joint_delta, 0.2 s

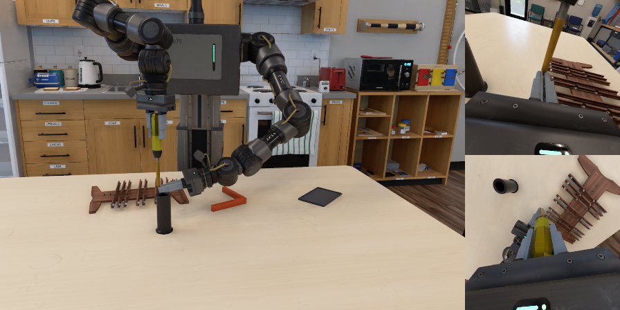R joints 107 5 -112 87 -70 17 20, 549 -61 246, 1 1 -100, -48 -88 -1, 29. L joints 51 23 -95 76 5 17 -127, 549 -49 73, 25 -94 -21, -97 -26 0, 2. Torso joints 770. Base. Camera 1677 187 503, -96 -2 -27, -3 100 2

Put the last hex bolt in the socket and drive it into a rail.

R494504513499486493575471 L499501500501501500500498 B500500500
